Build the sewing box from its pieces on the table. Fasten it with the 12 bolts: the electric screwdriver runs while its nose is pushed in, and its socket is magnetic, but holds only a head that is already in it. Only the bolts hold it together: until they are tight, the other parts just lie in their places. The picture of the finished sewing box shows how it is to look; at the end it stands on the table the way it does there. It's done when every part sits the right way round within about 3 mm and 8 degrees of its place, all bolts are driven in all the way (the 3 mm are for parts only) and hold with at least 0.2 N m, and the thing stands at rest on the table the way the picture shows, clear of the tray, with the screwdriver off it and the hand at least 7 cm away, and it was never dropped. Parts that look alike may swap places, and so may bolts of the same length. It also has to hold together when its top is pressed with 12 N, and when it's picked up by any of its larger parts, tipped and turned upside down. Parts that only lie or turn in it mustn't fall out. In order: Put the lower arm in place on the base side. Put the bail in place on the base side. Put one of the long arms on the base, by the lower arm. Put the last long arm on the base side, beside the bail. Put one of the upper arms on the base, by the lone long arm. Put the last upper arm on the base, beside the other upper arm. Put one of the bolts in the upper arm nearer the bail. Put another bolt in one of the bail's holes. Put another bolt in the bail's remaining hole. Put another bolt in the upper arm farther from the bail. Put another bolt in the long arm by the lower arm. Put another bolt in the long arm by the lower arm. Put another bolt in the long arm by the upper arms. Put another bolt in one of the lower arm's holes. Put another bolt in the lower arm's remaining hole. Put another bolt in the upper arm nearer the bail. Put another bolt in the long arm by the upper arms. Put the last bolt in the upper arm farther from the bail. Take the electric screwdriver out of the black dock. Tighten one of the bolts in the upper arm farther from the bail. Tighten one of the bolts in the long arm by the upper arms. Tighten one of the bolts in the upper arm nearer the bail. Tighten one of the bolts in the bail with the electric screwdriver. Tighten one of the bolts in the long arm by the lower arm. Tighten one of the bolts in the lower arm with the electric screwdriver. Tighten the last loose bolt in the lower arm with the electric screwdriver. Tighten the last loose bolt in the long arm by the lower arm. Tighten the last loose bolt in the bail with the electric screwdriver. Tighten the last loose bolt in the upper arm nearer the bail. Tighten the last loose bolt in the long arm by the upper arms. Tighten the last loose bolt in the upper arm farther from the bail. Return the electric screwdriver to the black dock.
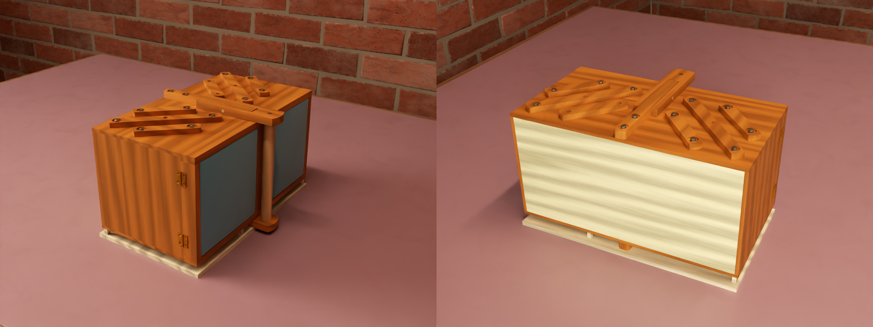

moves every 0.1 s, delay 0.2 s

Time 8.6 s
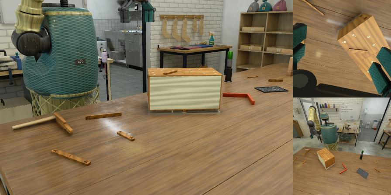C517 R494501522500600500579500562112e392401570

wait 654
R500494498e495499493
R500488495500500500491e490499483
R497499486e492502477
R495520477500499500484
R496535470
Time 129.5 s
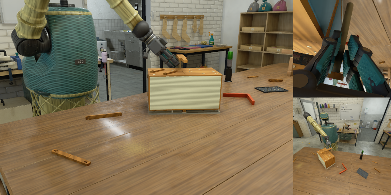C517 R536552560569571486520500598015e417425533

R499510499
R499505499
hold
hold
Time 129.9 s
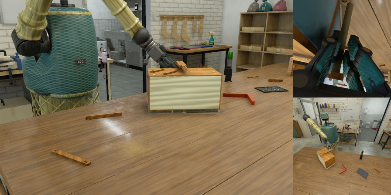C517 R536558559569571486520500598015e421432527

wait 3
R500502501
R499504501
R499505501
R499505500
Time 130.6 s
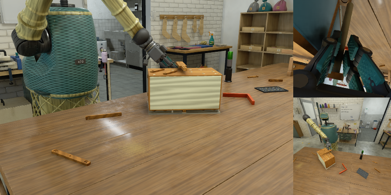C517 R536559559569571485520500598015e422433527

R499505500
R499505500
R499505500
R500500500
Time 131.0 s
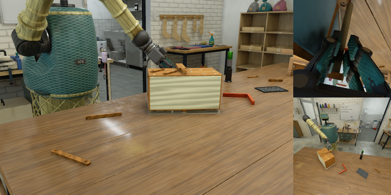C517 R535561560569571486520500598015e423435525

hold
hold
hold
hold
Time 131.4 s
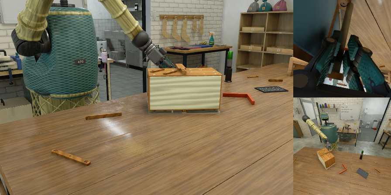C517 R535561559569571485520500598015e423435525

hold
R500500501
hold
hold
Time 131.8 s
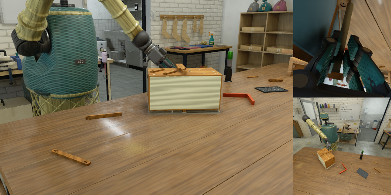C517 R535561559569571485520500598015e423435525

hold
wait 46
R500500500500500500514
R500500500500500500508
R501500501
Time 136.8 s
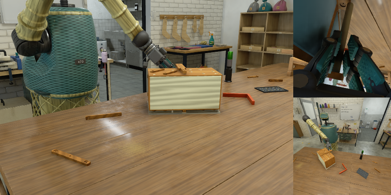C517 R535561560569571485520500598016e423435525

hold
R499499501
R492492501
R484485502
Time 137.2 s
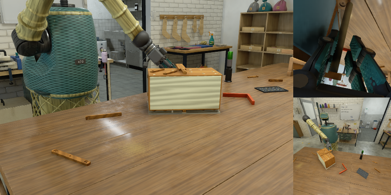C517 R535561560569571485520500598023e423435525

R479479504
R479477505
R480476504500503502500e477472520
R482475502501506504512e478467533
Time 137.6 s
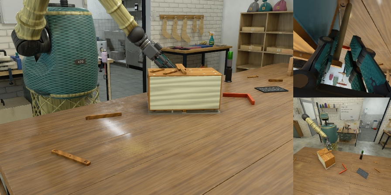C517 R528555561569570485520500598023e417430525

R491477498502510506500
R500480494502514508500e494478538
R508483491503518510510e502496512
R512486489505521511500e509509492
